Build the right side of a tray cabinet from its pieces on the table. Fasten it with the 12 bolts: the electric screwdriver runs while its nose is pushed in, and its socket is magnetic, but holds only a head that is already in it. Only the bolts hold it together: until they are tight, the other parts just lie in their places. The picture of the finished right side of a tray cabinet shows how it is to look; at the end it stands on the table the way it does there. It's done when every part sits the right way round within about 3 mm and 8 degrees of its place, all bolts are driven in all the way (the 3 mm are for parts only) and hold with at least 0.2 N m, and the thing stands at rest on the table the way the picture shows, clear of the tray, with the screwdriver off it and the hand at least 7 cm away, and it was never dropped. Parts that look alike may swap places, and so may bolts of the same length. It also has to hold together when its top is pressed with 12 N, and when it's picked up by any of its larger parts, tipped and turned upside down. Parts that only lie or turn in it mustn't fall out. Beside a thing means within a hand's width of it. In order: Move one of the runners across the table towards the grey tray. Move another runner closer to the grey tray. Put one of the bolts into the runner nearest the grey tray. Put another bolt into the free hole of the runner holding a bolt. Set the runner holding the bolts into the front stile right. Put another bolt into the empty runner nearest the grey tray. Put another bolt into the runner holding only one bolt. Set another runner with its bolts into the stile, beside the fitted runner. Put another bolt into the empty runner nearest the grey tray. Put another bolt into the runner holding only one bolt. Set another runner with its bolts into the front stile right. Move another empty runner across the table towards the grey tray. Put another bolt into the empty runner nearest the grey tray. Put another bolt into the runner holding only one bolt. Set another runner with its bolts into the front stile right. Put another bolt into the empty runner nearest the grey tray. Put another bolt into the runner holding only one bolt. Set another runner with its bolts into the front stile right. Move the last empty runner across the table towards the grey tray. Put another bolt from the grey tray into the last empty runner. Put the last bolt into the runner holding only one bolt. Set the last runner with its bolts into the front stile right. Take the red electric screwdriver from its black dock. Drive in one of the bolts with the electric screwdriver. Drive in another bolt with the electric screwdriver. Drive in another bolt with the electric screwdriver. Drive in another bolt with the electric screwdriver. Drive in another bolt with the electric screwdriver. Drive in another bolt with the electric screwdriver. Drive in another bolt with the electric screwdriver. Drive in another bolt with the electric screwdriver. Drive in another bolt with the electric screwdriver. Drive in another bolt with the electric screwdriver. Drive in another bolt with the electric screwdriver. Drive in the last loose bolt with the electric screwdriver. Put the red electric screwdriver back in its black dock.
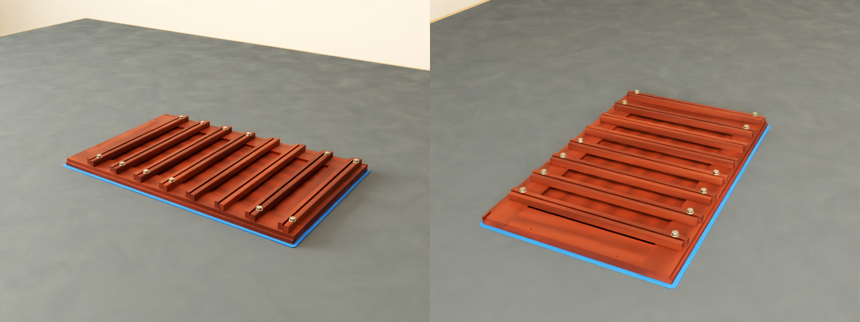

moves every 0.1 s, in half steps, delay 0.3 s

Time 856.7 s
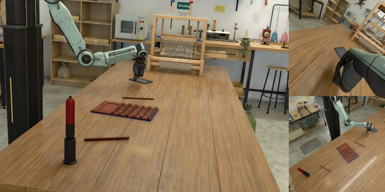C516 R493637796492600500508500600000t523549627i525564629m508554576r486552568e417595749

R483502403501520507500
R480506406500520508500
R480508406498520507500
R480514406500520506500t501504499
